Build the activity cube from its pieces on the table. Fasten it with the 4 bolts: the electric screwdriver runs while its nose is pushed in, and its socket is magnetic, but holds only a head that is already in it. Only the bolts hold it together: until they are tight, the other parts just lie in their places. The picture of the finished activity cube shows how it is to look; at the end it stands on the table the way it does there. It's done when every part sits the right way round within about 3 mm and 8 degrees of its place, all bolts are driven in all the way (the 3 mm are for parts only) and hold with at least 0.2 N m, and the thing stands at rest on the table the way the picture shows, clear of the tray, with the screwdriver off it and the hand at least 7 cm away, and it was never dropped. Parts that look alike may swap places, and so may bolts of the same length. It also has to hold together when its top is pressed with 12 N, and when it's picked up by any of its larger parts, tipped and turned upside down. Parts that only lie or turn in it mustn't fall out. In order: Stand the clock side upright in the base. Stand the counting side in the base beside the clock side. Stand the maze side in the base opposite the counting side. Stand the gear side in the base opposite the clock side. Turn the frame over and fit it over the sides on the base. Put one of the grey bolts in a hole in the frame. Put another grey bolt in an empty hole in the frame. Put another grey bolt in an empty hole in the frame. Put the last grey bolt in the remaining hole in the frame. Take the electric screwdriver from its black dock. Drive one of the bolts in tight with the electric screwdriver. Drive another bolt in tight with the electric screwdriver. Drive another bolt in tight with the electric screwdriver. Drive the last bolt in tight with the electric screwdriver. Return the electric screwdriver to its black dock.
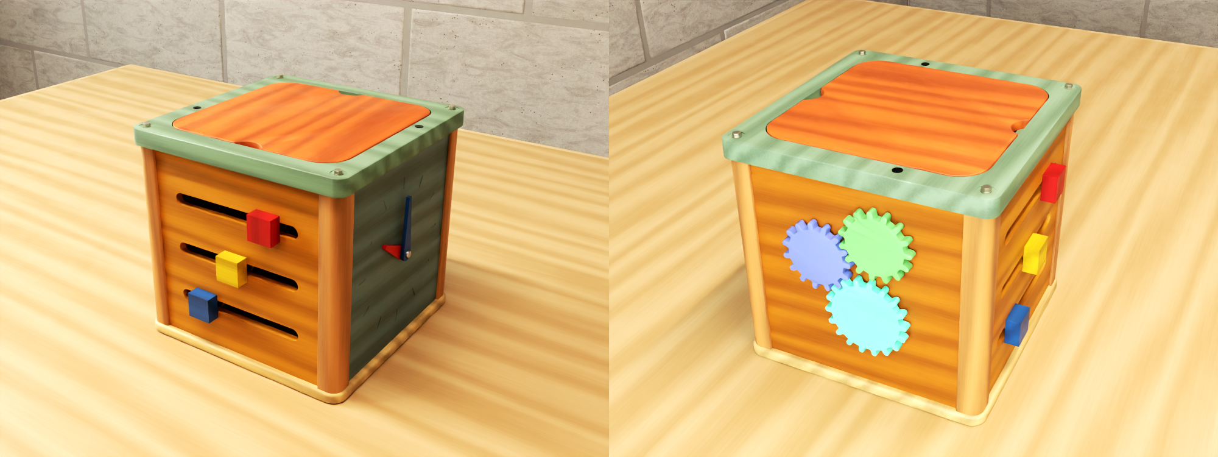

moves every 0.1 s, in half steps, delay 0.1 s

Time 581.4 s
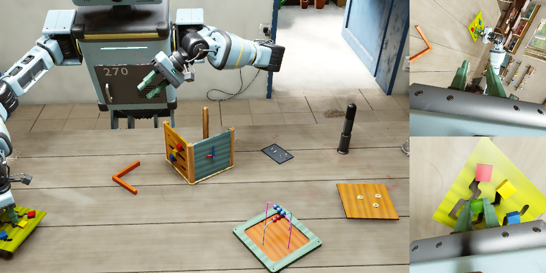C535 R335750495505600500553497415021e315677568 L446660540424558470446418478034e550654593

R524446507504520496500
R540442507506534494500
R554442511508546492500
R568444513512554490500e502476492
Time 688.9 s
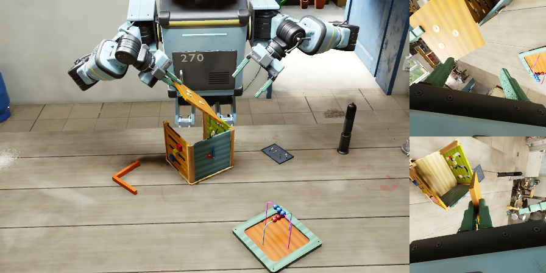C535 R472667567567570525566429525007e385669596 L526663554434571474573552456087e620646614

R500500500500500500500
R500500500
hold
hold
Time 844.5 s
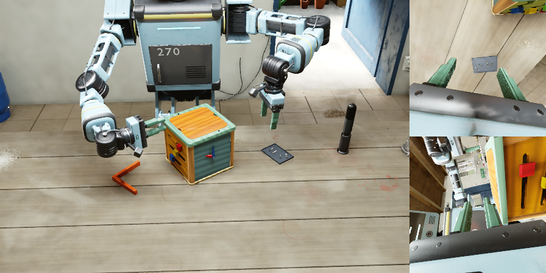C535 R457702563584499555501600501024e386686604 L552713576496600500470499595080e601647635

L531580545500482496500
L531580543500482498500
L533582543500482498500
L531572539500482496500
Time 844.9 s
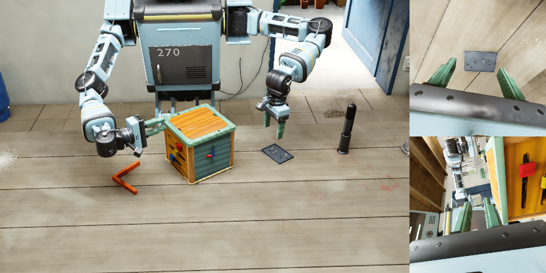C535 R457702562584499554501600501024e386687604 L559731586498600500457500590080e605653643

L527560533500486498500
L519542522500490498500
L514526514
L506512506500498500500
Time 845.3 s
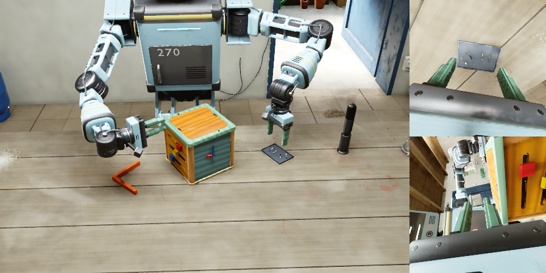C535 R458702563584499555501600501024e386687604 L564743592500600500449500586080e608657648

hold
hold
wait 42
L500500500498498500500
L500502498494492500500
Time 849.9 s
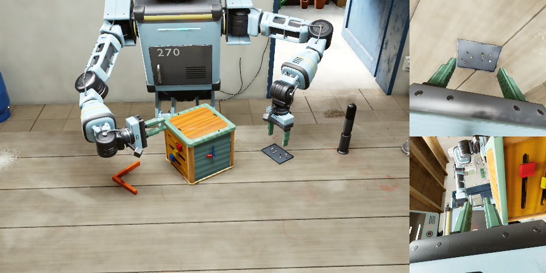C535 R457702563584499555501600501024e386687604 L565744593500600500448500585080e608658649

L500502496488486504460
L500504496482478506460
L502506496474470507460
L504506494468462511460
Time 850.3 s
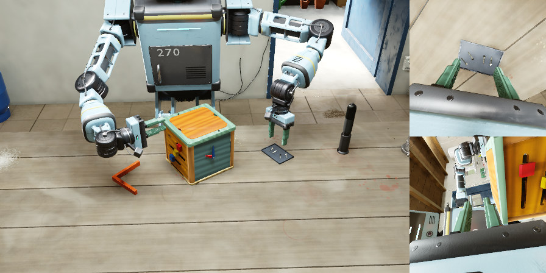C535 R457702562584499555501600501024e386687604 L565744592499600491439506579057e609658652

L506506494464458515471
L506504492464458519500
L508504492463460523500
L510504492463460525500
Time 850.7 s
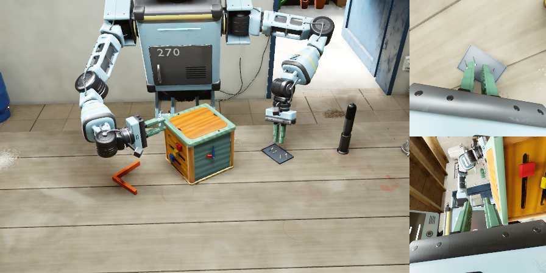C535 R457702563584499555501600501024e386687604 L566746591495593465418516554013e612659663

L508504496465464525500
L506506496469468525500
L504512496473472525500
L504520496480480520500
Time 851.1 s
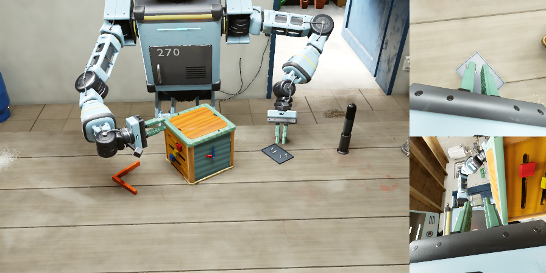C535 R457702563584499555501600501024e386687604 L568747590491580440404509526013e613659671

L502528496486486514500
L502532498492492508500
L500532500496498504500
L500524500
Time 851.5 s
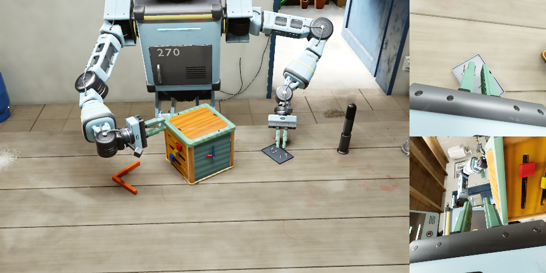C535 R457702562584499555501600501024e386687604 L568753589490571431401501514013e613662670

L500514500
hold
hold
L500500500
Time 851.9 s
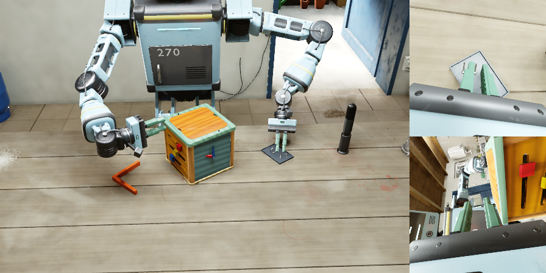C535 R457702562584499555501600501024e386687604 L568756589490571430401500514013e612664668

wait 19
L500502500
L502504500
L502506500
L502508500500502500500
L502508500
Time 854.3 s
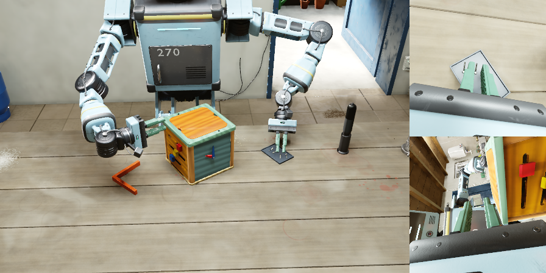C535 R457702563584499555501600501024e386687604 L568757589490571430401500514013e612664668

L500508500
L500508500
L500506498
L500506498
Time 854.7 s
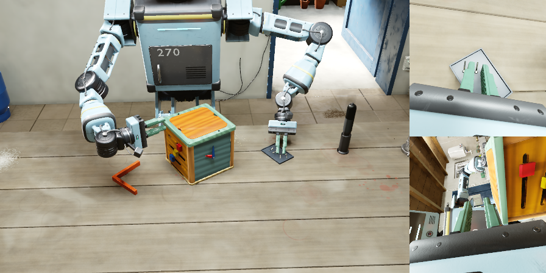C535 R457702563584499555501600501024e386687604 L569759589489571430401500515013e612665667

L500506500
L500506500
L500506500
L500506500
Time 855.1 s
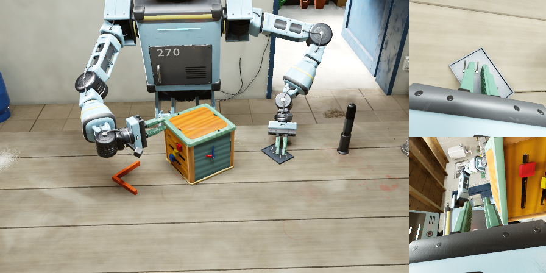C535 R457702563584499555501600501024e386687604 L569760589489571430401500515013e612666666

L500500500
hold
hold
hold
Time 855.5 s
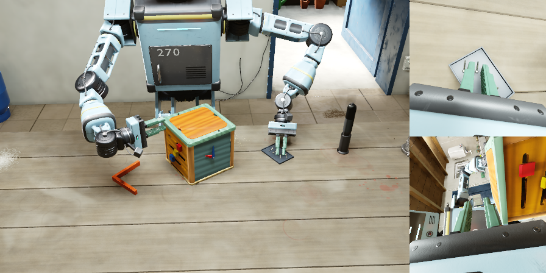C535 R458702563584499555501600501024e386687604 L569760589489571430401500515014e612666666

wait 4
L500500500500500500486
hold
hold
hold
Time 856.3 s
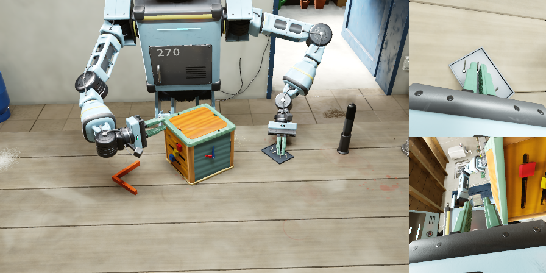C535 R457702562584499555501600501024e386687604 L569760589489571430401500515006e612666666

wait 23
L500496500
L500490500
L500480500
L498466498502500502500
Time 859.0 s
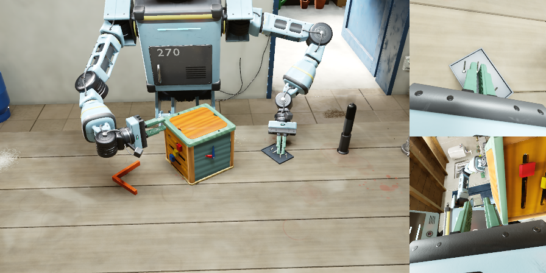C535 R457702562584499555501600501024e386687604 L569759589489571430401500515006e612666667

L490456496506498508500
L482450492514494516500
L474450489519490522500
L470458487523488525500
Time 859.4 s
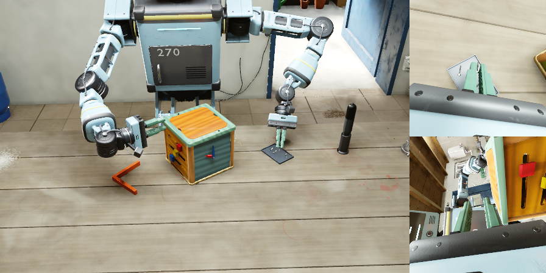C535 R457702563584499555501600501024e386687604 L566749588485575435401491512006e613661670

L470466487525486525500
L466464487527484527500
L462460487531484529500
L458456485535482531500
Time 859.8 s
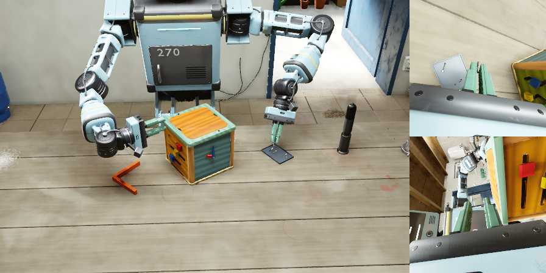C535 R458702563584499555501600501024e386687604 L559740585477582448404471497006e613659668

L454452481541478531500
L450450479545476529500
L450448481547476527500
L450444483549474525500e482488436
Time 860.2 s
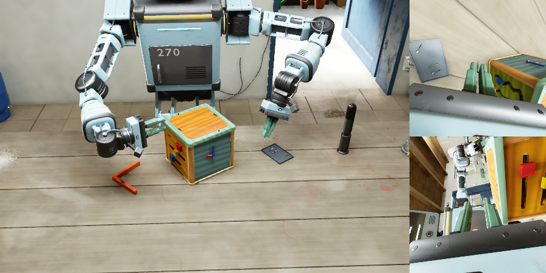C535 R458702563584499555501600501024e386687604 L549730581464588470415456470006e611658659

L450442485549474523500
L450444485550474519500
L450444485552474515500
L452446483554476511500
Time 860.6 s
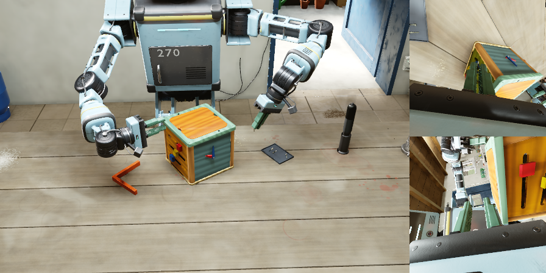C535 R457702563584499555501600501024e385687604 L538717577453588496432461438006e606656645

L452446481554478509500
L454452483552478507500e454484435
L462464485544482503500
L470478489534486501500
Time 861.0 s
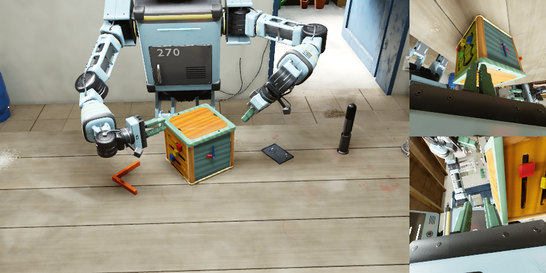C535 R457702562584499554501600501024e386687604 L528705573446582521446486417006e597653630

L480502494522490501500
L490510496512494500500
L498512498
L500512498
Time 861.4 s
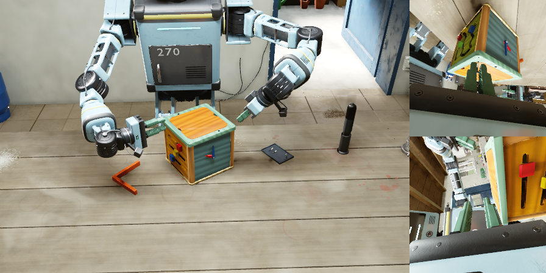C535 R457702562584499555501600501024e386687604 L525706572444578530452499412006e591654623

hold
hold
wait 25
L498502502
L492502504
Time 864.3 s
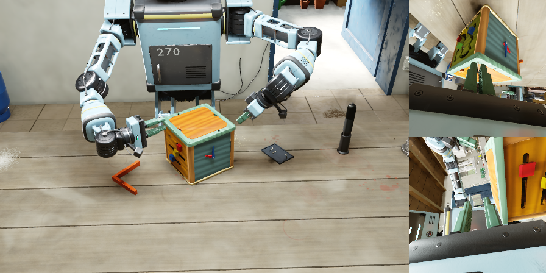C535 R457702563584499555501600501024e386687604 L525707572444578530452499412006e591654623

L486504506502500500500
L480508510
L480510510
L486510506
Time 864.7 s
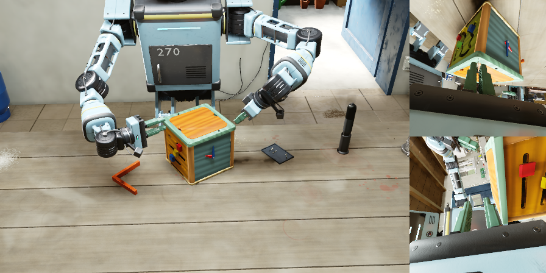C535 R457702563584499555501600501024e386687604 L522707573444577530452500412006e591655622

L492508504
L496506502
L500504500
hold
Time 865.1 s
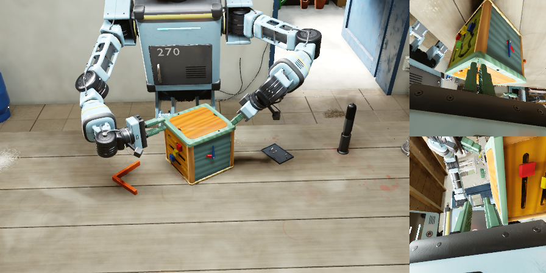C535 R457702563584499555501600501024e386687604 L519710574444577530452500412006e590656622

hold
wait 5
L500502500
L500504500
L500504500
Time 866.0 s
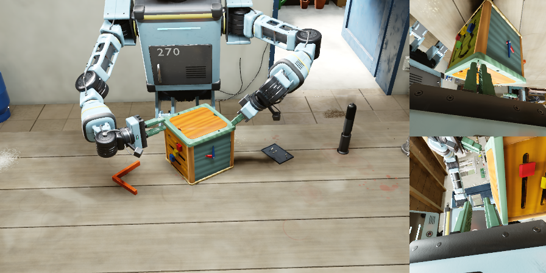C535 R457702563584499555501600501024e386687604 L520710574444577530452500412006e590656622

L500504500
L500504502
L500504502
hold
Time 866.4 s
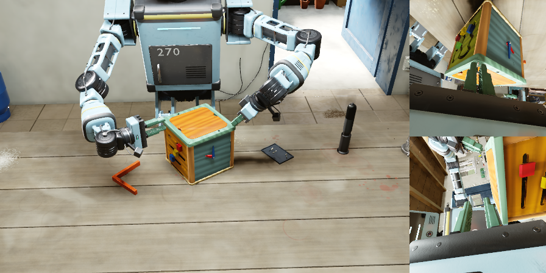C535 R457702562584499555501600501024e386687604 L520711574444577530452500412006e590656622

L498502500
L498502500
L498502498
L498502498
L498502498
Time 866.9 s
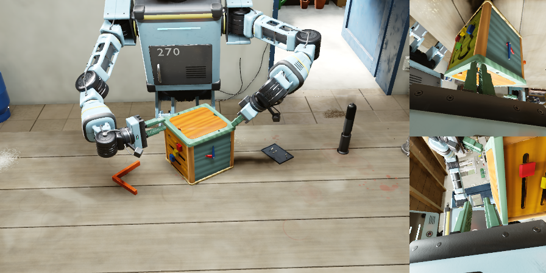C535 R458702563584499555501600501024e386687604 L519711574445577530452500412006e590656622

L500502498
hold
L502502500
L502502502
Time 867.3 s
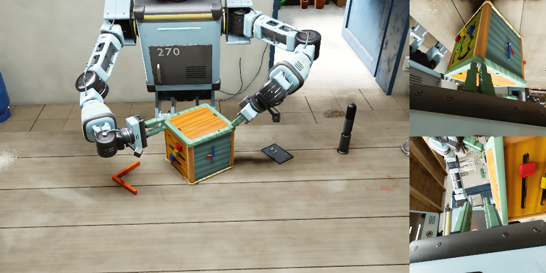C535 R458702563584499555501600501024e386687604 L520712574445577531452500412006e590657622

L500502502
hold
L498502500
hold
L500502500
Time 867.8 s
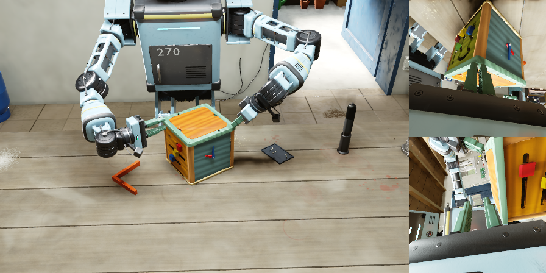C535 R458702562584499555501600501024e386687604 L520712574444577530452500412006e590657622

hold
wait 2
Le494604514
hold
hold
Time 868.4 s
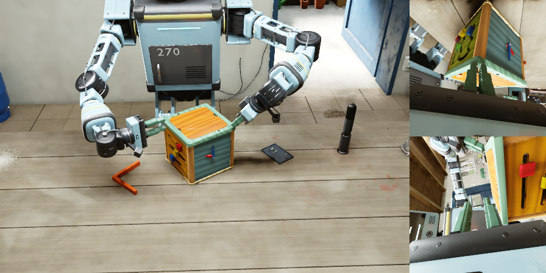C535 R458702563584499555501600501024e386687604 L519712574445578531451500413006e590661622

L500502500
L498502500
L500506500
L500506500
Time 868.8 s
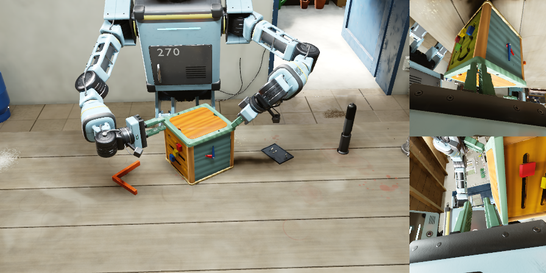C535 R457702562584499554501600501024e386687604 L519712574445577530452500412006e589670624

L500500500
hold
hold
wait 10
L500500500500500500514
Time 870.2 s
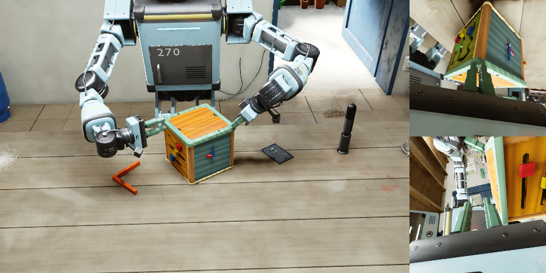C535 R457702562584499555501600501024e386687604 L519713574444577530452500412006e589670624

L500500500500500500508
hold
hold
hold
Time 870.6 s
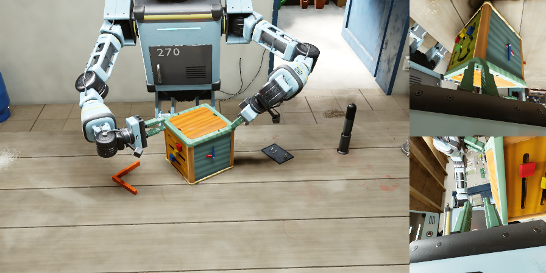C535 R457702562584499555501600501024e386687604 L519713574444577530452500412014e589670624

hold
L500496500
L502492498
L504486498
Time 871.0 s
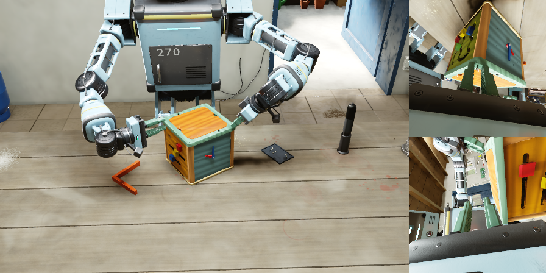C535 R457702562584499555501600501024e386687604 L519712574444577530452500412014e589670624

L506478498
L506470498
L508468496
L508472496
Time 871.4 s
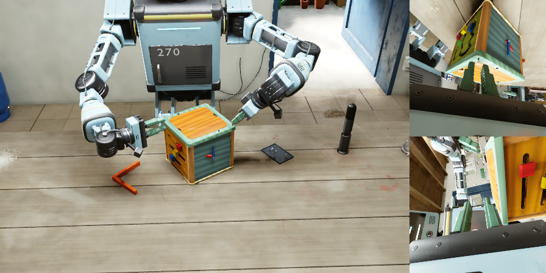C535 R457702563584499555501600501024e386687604 L521707573444577530452500412014e590668623

L506478498
L502486498
hold
hold
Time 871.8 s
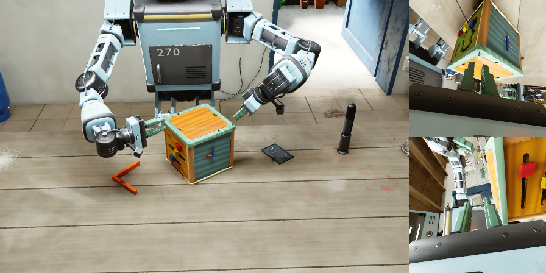C535 R457702563584499555501600501024e386687604 L522703573444577530452500412014e590666623

hold
hold
hold
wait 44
L504502500498502500500
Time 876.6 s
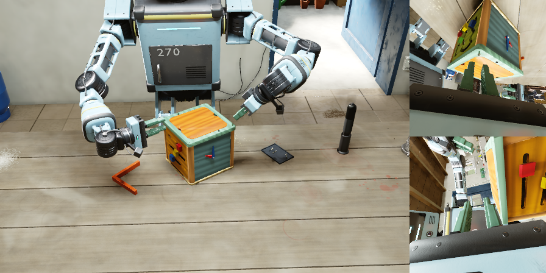C535 R457702563584499555501600501024e386687604 L522703573444577530452500412014e590666623

L510508502492504500500
L520518506482508498497
L534532509470512495507
L548542513462518493500
